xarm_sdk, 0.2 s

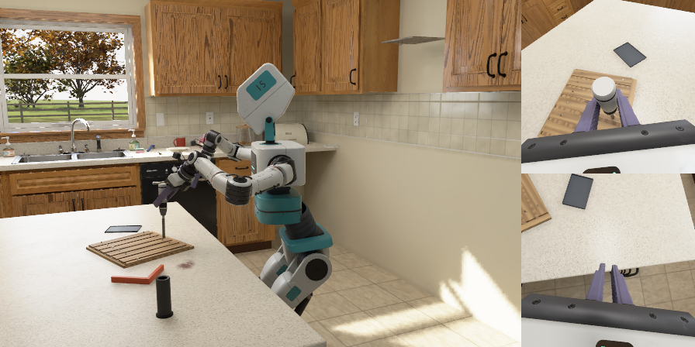R 419 -270 170, 41 0 -91, 0 -100 0, 14. L 547 135 176, 62 -34 -71, -50 -86 -3, 32. Base. Camera 360 2025 594, -12 -98 -16, -99 12 -1
right.set_servo_cartesian([418.8, -269.9, 169.8, 179.8, -24.3, 0.0])
right.set_gripper_position(93)
left.set_servo_cartesian([547.5, 135.5, 175.7, -177.4, -44.9, -32.1])
left.set_gripper_position(215)
base.move(0.0, 0.0, 0.0)

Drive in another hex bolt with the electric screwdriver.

right.set_servo_cartesian([418.4, -269.9, 169.5, 179.8, -24.4, 0.0])
left.set_servo_cartesian([554.2, 133.1, 170.7, -180.3, -45.0, -30.0])
left.set_gripper_position(0)
